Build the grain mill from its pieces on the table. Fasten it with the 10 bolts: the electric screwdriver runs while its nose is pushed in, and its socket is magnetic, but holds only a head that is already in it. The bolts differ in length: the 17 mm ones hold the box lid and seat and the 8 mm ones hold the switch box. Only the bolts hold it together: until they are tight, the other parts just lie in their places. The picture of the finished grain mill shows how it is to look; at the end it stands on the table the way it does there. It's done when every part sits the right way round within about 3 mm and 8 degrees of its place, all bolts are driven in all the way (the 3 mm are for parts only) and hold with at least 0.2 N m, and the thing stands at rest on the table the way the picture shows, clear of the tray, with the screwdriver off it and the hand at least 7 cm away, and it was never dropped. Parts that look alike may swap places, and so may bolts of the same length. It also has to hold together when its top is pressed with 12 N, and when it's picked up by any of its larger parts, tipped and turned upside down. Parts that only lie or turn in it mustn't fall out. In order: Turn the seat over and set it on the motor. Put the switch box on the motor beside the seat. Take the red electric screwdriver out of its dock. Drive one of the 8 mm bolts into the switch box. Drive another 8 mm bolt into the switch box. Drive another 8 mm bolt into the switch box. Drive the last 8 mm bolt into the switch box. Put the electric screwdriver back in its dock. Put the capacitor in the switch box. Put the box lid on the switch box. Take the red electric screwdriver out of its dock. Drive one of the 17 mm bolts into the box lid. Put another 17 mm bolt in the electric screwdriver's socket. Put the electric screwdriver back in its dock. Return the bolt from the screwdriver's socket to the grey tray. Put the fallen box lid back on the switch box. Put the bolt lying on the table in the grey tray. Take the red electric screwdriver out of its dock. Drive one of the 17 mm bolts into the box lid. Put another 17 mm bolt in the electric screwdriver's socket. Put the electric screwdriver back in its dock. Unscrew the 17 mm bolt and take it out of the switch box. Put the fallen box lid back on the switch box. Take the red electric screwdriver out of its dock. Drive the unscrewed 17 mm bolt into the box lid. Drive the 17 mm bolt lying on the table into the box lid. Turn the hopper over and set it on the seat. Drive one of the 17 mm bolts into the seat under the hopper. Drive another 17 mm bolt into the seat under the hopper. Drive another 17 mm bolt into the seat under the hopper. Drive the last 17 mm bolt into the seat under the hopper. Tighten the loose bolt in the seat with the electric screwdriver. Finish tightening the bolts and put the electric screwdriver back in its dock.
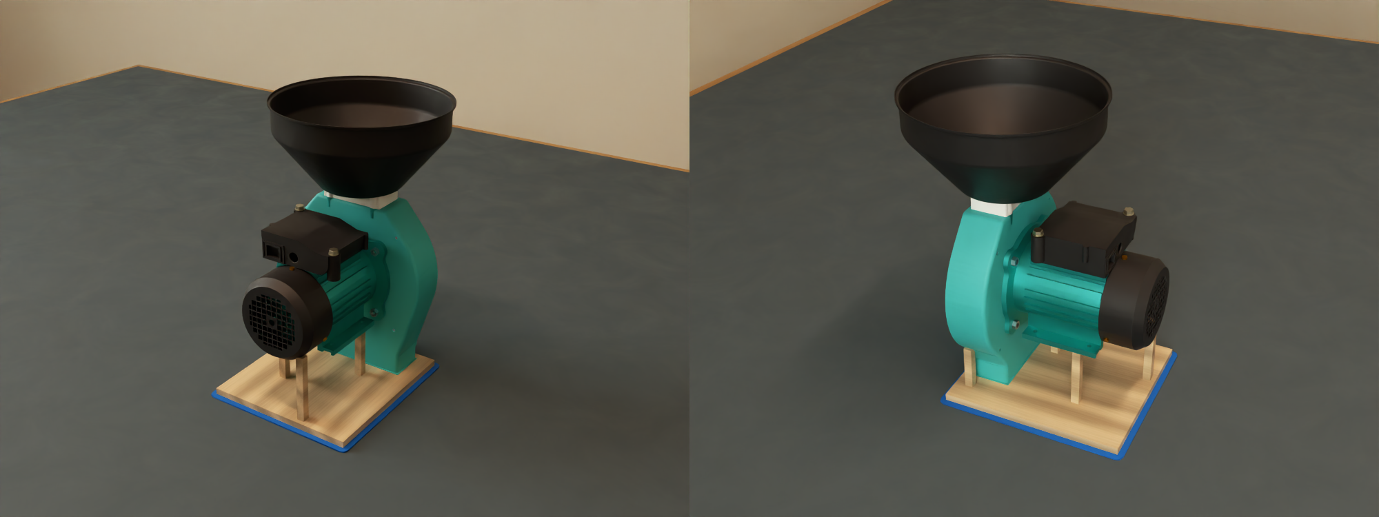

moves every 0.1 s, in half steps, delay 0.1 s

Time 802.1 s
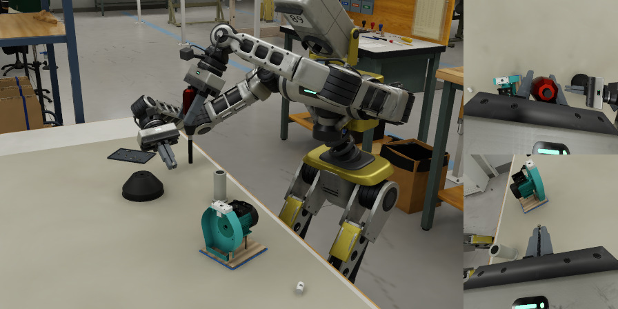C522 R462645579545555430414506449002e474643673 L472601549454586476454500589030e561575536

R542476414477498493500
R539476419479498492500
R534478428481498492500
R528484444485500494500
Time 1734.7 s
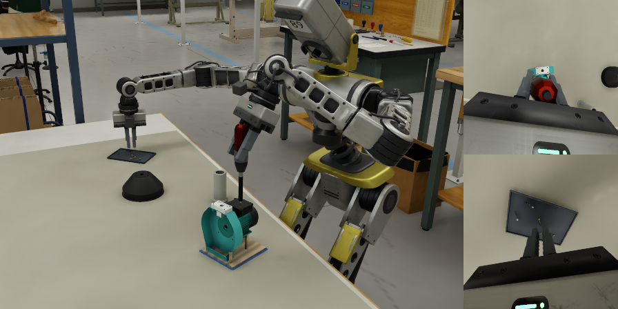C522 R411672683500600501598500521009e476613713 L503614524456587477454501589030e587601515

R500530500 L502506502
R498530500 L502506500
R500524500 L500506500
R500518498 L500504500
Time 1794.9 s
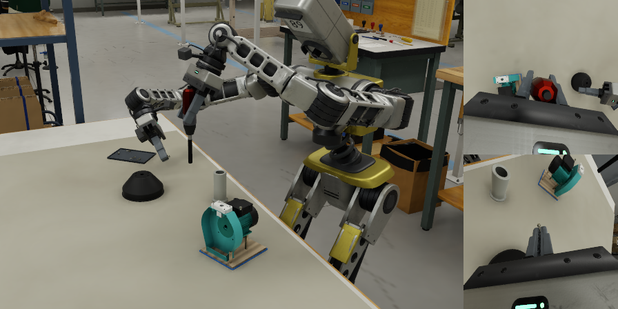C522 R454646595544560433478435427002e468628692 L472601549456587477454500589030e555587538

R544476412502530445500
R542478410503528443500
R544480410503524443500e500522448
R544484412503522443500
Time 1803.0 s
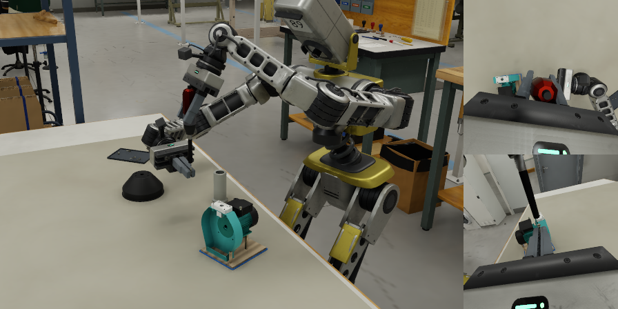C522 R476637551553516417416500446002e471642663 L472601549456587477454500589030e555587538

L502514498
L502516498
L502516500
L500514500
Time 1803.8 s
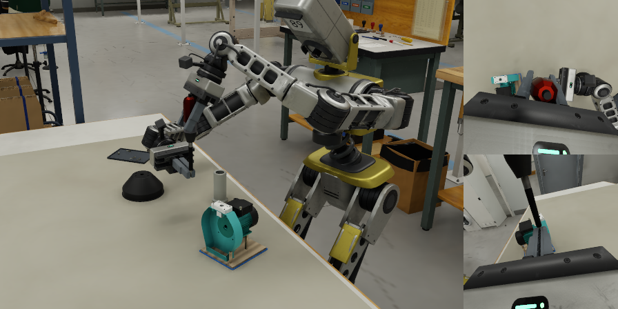C522 R476638551554511416416500446002e472644663 L472606549456587477454500589030e556590536

R500494498483500490500 L500510500
R500494500489500493500 L500510502
hold
R502492500
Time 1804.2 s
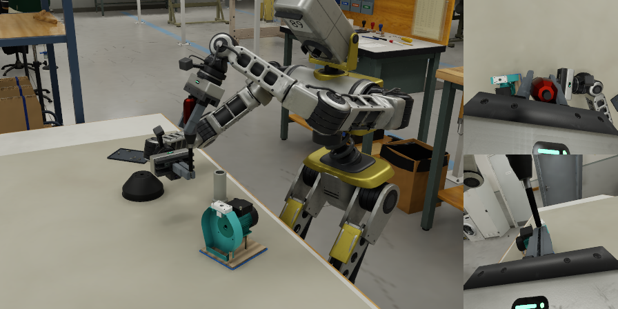C522 R476638550554497416416500446002e476650661 L472607549456587477454500589030e556591536

L500504500
L500498500
R500496500500500500496 L498492500
L498494502500500500500
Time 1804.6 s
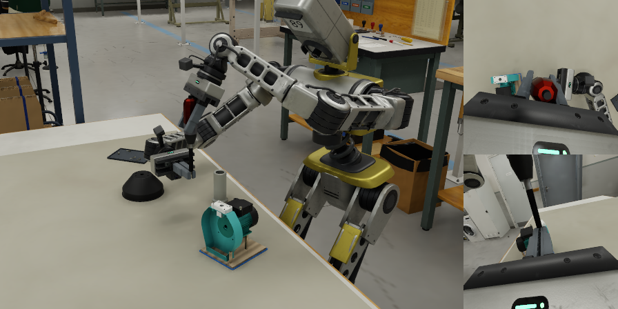C522 R476637550554497416416500446002e476650661 L472606549456587477454500589030e555590536

R500500500
R500500500498500498509
hold
R502500500500500500500
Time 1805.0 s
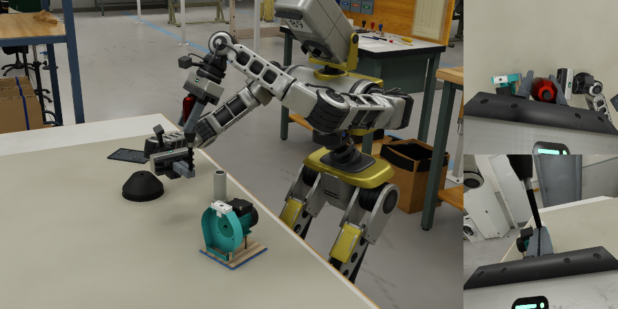C522 R476637550554497416416500446002e476650661 L472606549456587477454501589030e555590537

hold
R500500500500500500509
R500500500
hold
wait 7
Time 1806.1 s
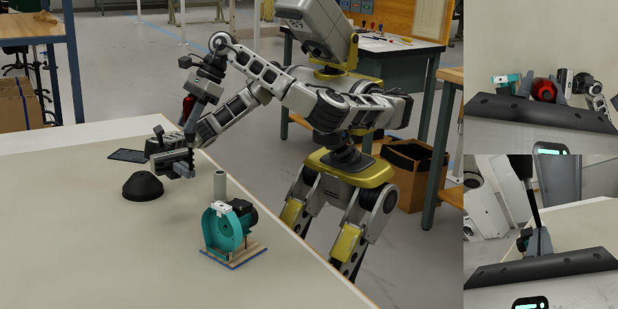C522 R476637550554497416416500446002e476650661 L472606549456587477454501589030e555590537

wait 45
R500500500500500500515
R500500500500500500507
R500500500500500500497
hold
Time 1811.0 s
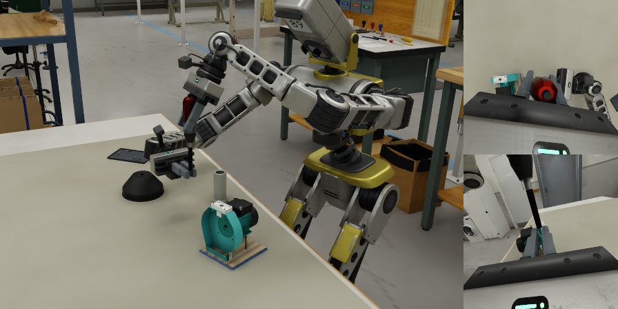C522 R476637550554497416416500446013e476650661 L472606549456587477454500589030e555590537

R500500500500500500497
hold
hold
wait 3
R500500502 L504494500
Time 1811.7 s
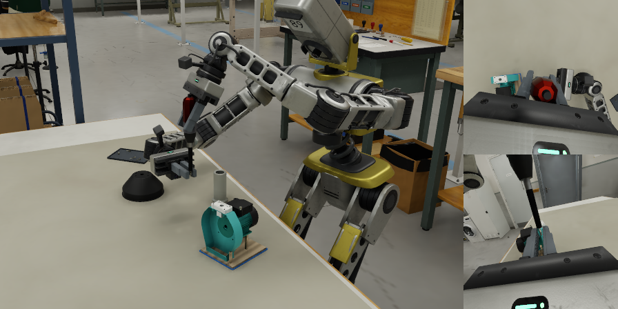C522 R476637550554497416416500446010e476650661 L472606549456587477454500589030e555590536

R497500508 L510490497
R490500517 L521492493
R481500528 L537498490
R476502537 L554506484
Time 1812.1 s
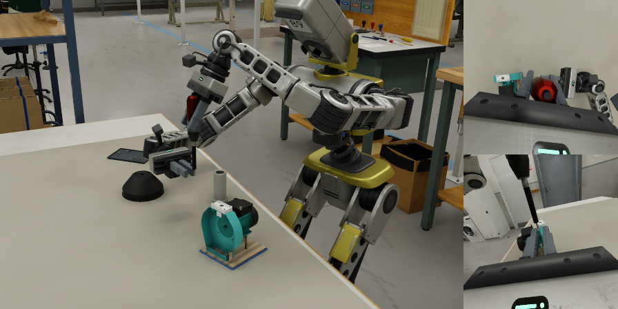C522 R474637553554497416416500446010e476650663 L475605548456587477454500589030e557590535

R473502543e492492533 L568516478
R476502539 L574522477e559522451
R483502526 L572524477e567508454
R492500515500498500500 L564524480e562502462
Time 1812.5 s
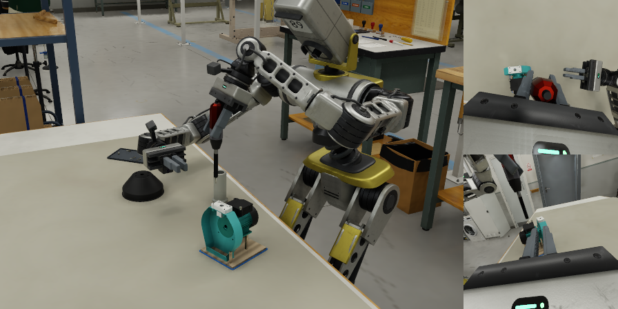C522 R468638562554497416416500446010e475649670 L492609543456587477454500589030e571595522

L551526486
R498498502 L531524492
L514518496
L504508500
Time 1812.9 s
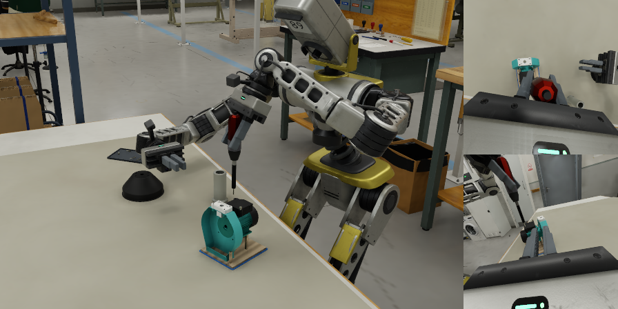C522 R468638563554497416416500446010e475649671 L500615541456587477454500589030e579598518

L502502500
hold
hold
hold
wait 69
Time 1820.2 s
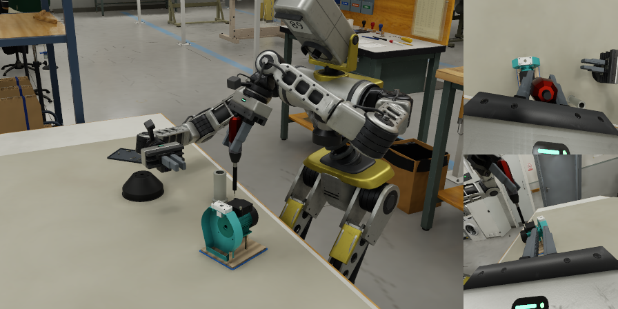C522 R468638563554497416416500446010e475649670 L500615541456587477454500589030e579598518

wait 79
L500500500
L502504500
L502506500
L502506500
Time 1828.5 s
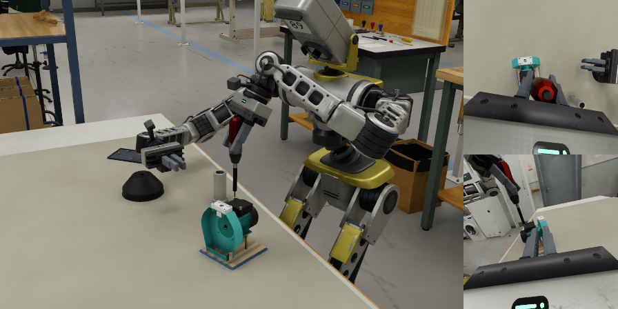C522 R468638563554497416416500446010e475649670 L500616540456587477454500589030e579598518

L500504500
L500504500
hold
L500504500
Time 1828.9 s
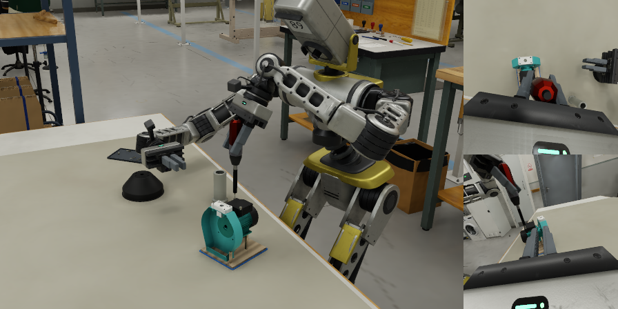C522 R468637563554497416416500446010e475649670 L500617540456587477454500589030e579599518

hold
hold
hold
hold
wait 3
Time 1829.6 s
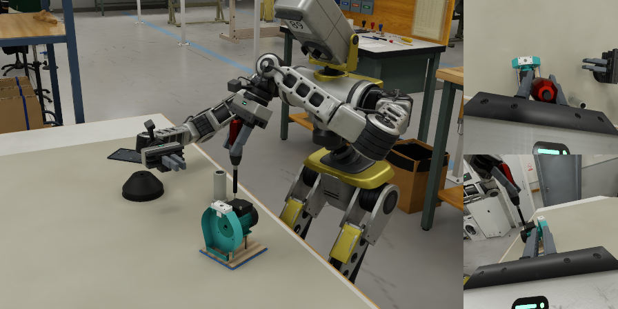C522 R468638563554497416416500446010e475649670 L500617540456587477454500589030e580599518

hold
hold
hold
hold
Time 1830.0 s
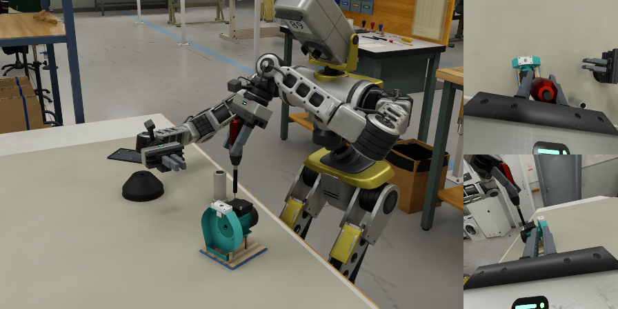C522 R468638563554497416416500446010e475649670 L500617540456587477454500589030e579599518

R500500500
hold
hold
hold
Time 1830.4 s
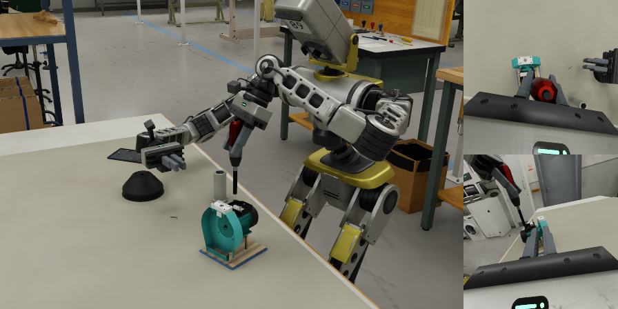C522 R468638563554497416416500446010e475649670 L500618540456587477454500589030e580599518

hold
hold
hold
hold
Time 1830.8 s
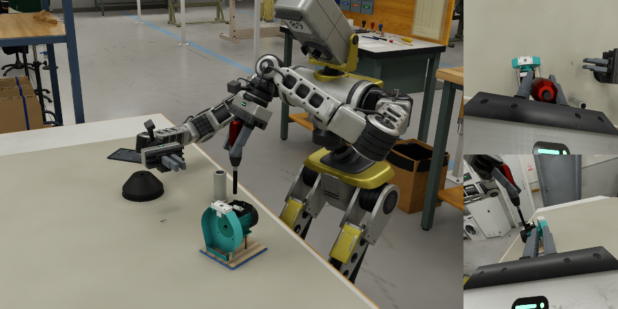C522 R468638563554497416416500446010e475649670 L500618540456587477454500589030e580599518

hold
hold
hold
hold
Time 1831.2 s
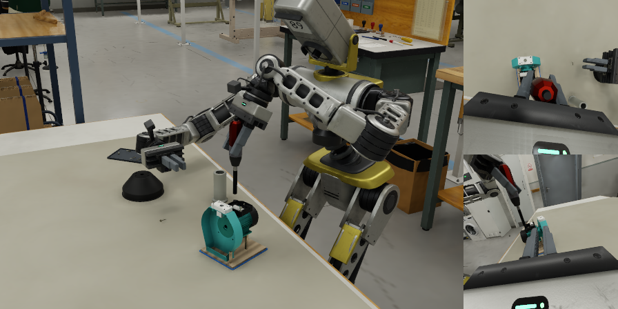C522 R468638563554497416416500446010e475649670 L500617540456587477454500589030e580599518

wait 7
L502494500
L502490500
hold
L500496502
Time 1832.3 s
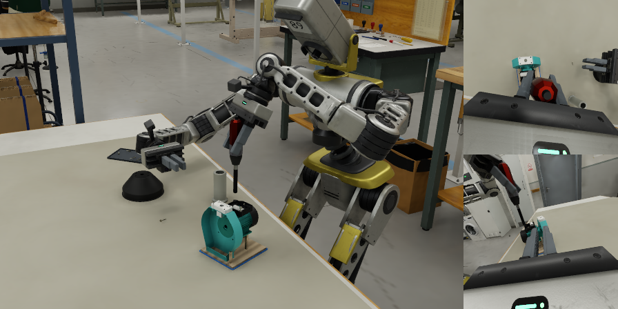C522 R468638563554497416416500446010e475649670 L500616540456587477454500589030e580599518

hold
L502500502
L502502500
L500504500
L500504500
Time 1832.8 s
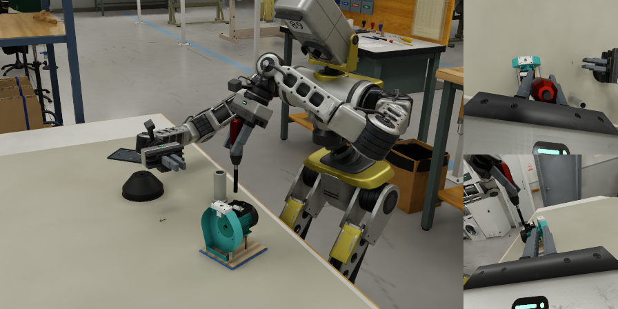C522 R468638563554497416416500446010e475649670 L500617540456587477454500589030e580599518

hold
hold
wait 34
L498498500
L498502500
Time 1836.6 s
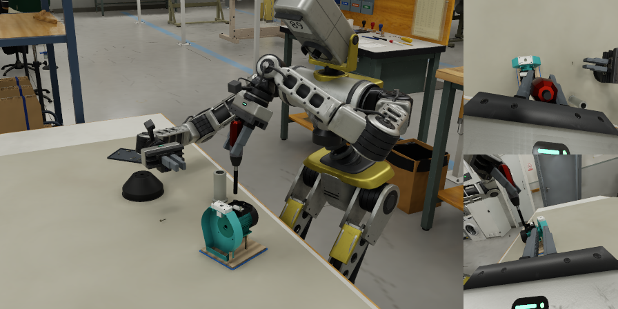C522 R468638563554497416416500446010e475649670 L500617540456587477454500589030e580599518

L500506500
L500508500
L500508500
hold
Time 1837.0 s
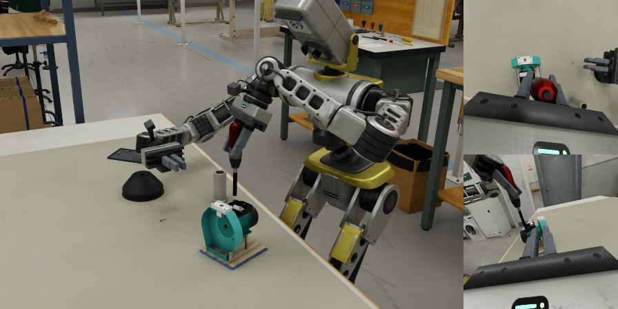C522 R468638563554497416416500446010e475649670 L500619540456587477454500589030e580600517

L502502500
hold
hold
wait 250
L500494500
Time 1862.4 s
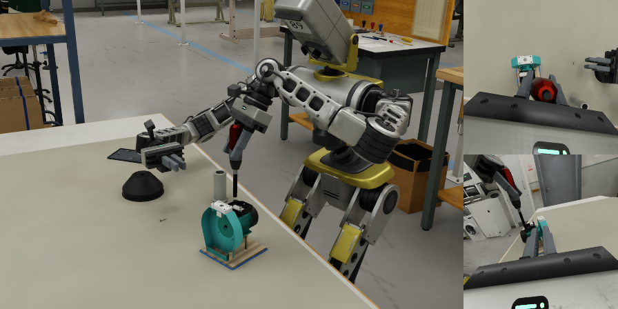C522 R468638563554497416416500446010e475649670 L500620540456587477454500589030e580601517

L500486500
L500476502
L500466502
L500462500
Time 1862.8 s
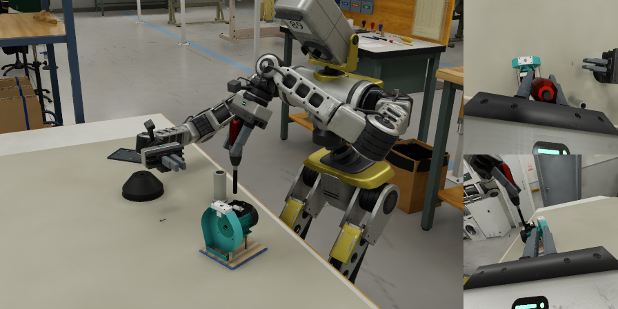C522 R468638563554497416416500446010e475649670 L500615540456587477454500589030e579598518

L502462500
L500470500
L500478502
L500490500
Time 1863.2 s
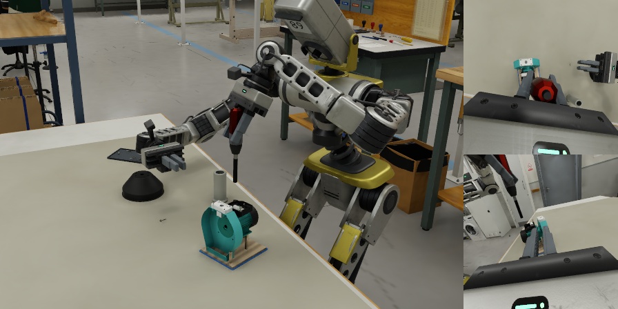C522 R468638563554497416416500446010e475649670 L500609540456587477454500589030e578595519

L500496500
L500498500
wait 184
L499500506500502500500e502494500
L498502516500508498500
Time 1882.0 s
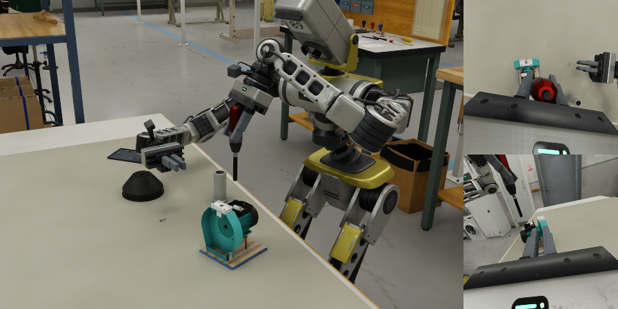C522 R468638563554497416416500446010e475649670 L500609541456587477454500589030e578594519

L496506533500516498500
L490514554502524496500
L486518572501534494500
L484520586502542496500
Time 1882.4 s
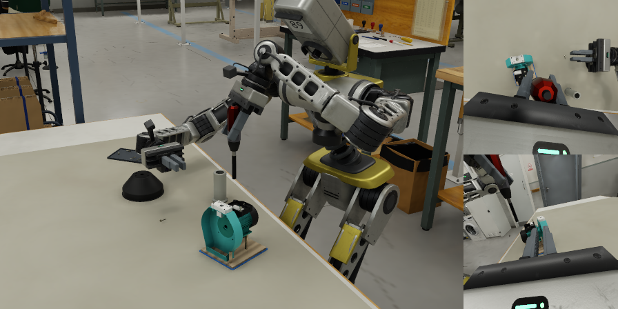C522 R468638563554497416416500446010e475649670 L498612552455588486471501596030e574595521

L485522592502544496500
L485520592502544498500
L483520593502544500500
L483522595502546500500
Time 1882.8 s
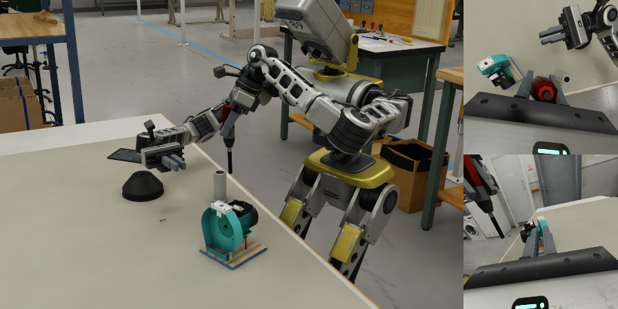C522 R468638563554497416416500446010e475649670 L494617573455589502505500600030e565599526

L485524594502546502500
L485522592502544504500
L486522586503540506500e469514528
L487526576503536506500
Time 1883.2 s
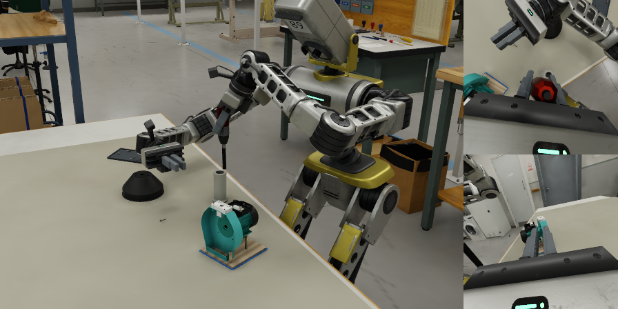C522 R468638563554497416416500446010e475649670 L491622593456588518538500592030e557603533

L491532557500528504500
L496540535500516502500
L498546518500508502500
L501552508500504502500
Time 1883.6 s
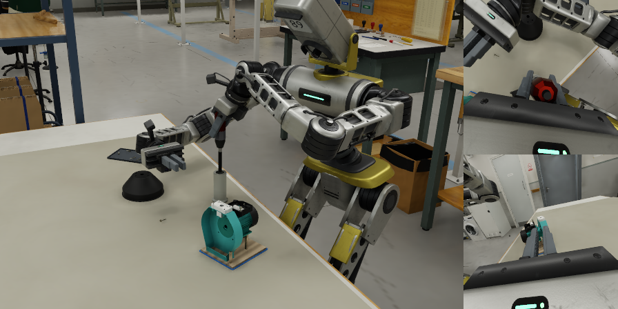C522 R468638563554497416416500446010e475649670 L489631602458587525552500586030e555608536

L502554500
L502556498
L500552500
L500546500
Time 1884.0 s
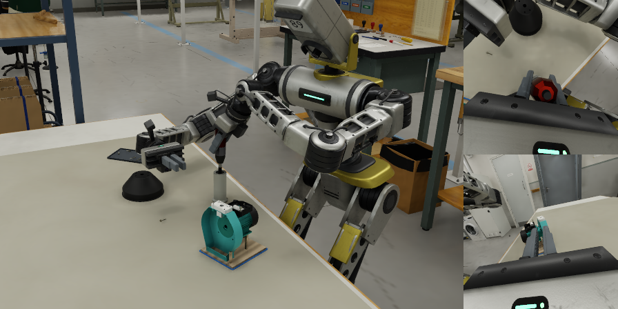C522 R468638563554497416416500446010e475649670 L489644603457587525552501585030e556616535

L502536498
L502524498
L500514500
L500508502
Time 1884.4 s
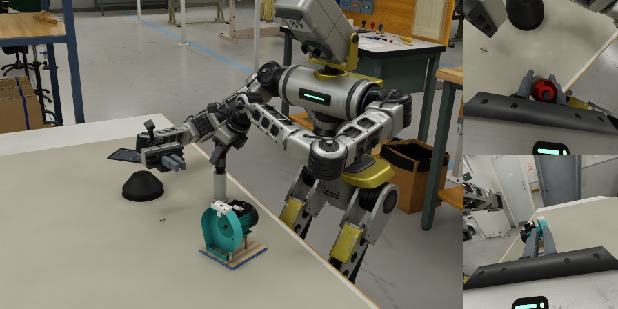C522 R468638563554497416416500446010e475649670 L489650602457587525552501585030e558620534

hold
hold
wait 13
L500500500500500500526
hold
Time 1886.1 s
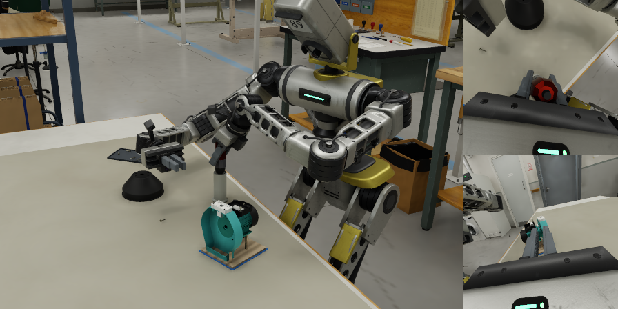C522 R468638563554497416416500446010e475649670 L489650602457587525552501585030e558620535

hold
hold
L502498498
L505492495
L511480493
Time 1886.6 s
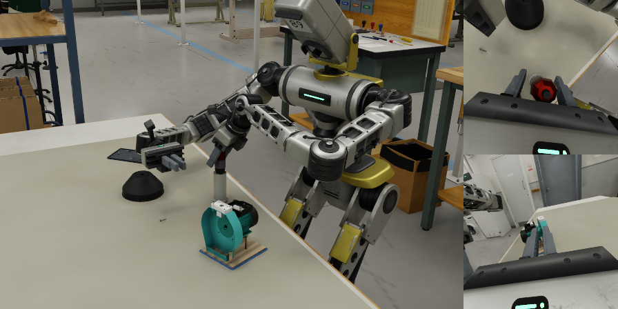C522 R468638563554497416416500446010e475649670 L489650602457587525552501585056e558620534

L517464490
L522454485
L524450485
L523456487
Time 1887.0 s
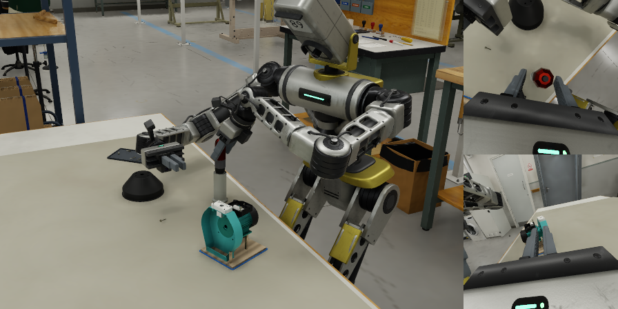C522 R468638563554497416416500446010e475649670 L494642600457587525552501585056e560615531

L515470490
L507482495
hold
hold
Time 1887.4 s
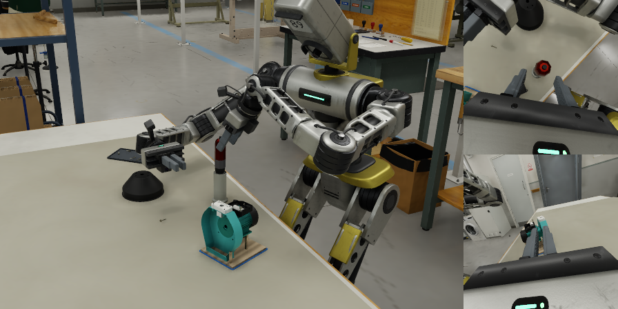C522 R468638563554497416416500446010e475649670 L497636598457587525552501585056e561613530

hold
L500500500
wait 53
L501502492500500498500
L504502481500500496495
L506502463497500494500e516490484
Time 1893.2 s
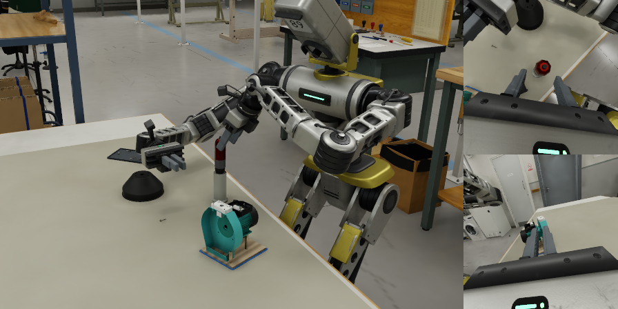C522 R468638563554497416416500446010e475649670 L497636597458587525552500585056e562613529

Re500500500 L508504445493502491500
L509506426490502487495
L512508414490502485500
L513512408490502483495
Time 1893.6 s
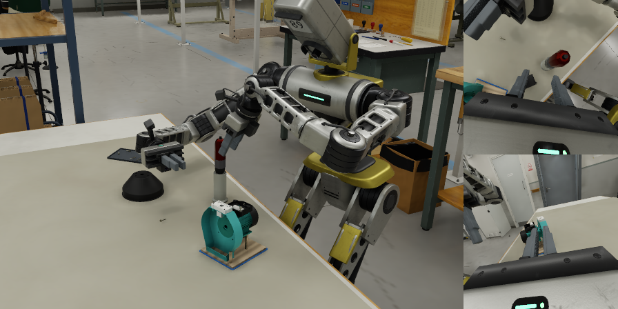C522 R468637563554497416416500446010e475649670 L499637583465591521553501585046e568610524

L513510406490502483500
L513510406488502483495
L513508406488502483500
L513508406488502483495
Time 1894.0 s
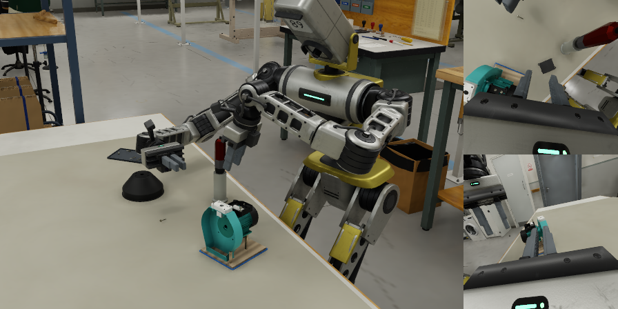C522 R468638563554497416416500446010e475649670 L502639562478597514555501584036e574608520

L513508406488502483500
L513508406490502483495
L513508408490502485500
L512510416488506487495
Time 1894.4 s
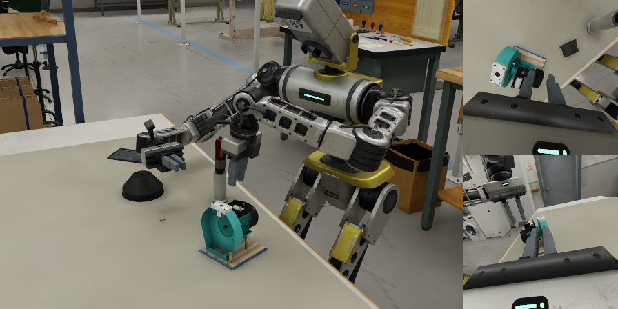C522 R468638563554497416416500446010e475649670 L504641541491599506556500583026e577606519

L512512428490514487500
L508512449493522491495
L502514470495528495500
L502512486498528498500
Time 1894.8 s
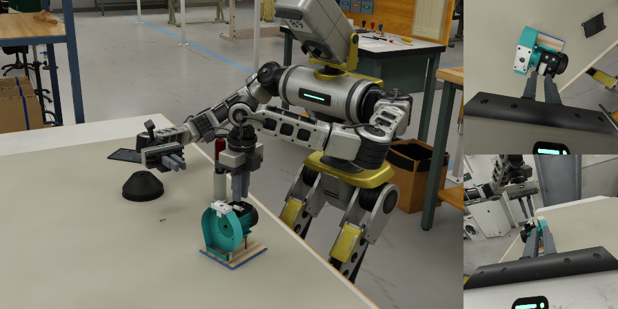C522 R468638563554497416416500446010e475649670 L507644527499600501567500575016e577605519

L502510496498520500500
L500506498498512500500
hold
L500500502500500500503
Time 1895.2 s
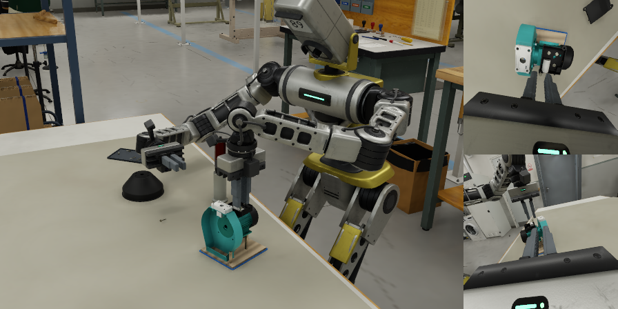C522 R468638563554497416416500446010e475649670 L507645525500600500576500565016e577606519

hold
L500500500500500500495
hold
hold
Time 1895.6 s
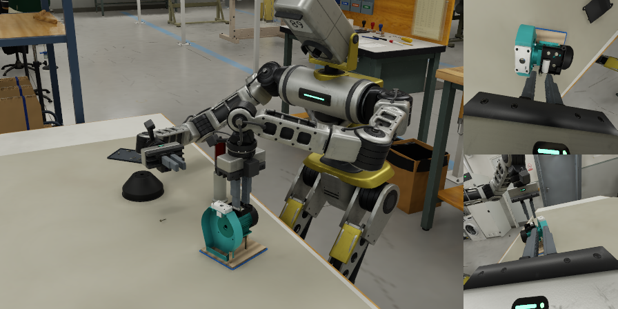C522 R468638563554497416416500446010e475649670 L507645526500600500576500565014e577606519

hold
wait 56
L500500500500510500500
L500500500500524500500
L500498500500546500500
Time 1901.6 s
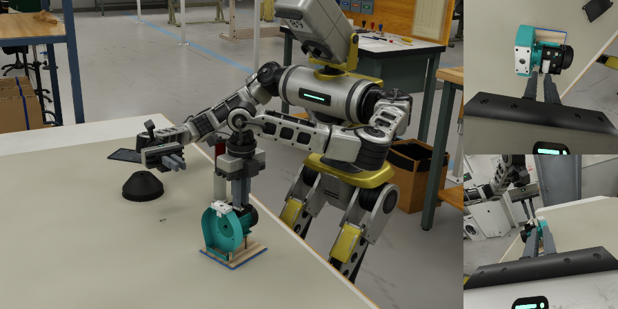C522 R468638563554497416416500446010e475649670 L507645526500600500580500560014e577606519

L500498500500568500500
L500500500500582500500e502492500
Re500500500 L500500500500588500500
L500502500500588500500e500496500
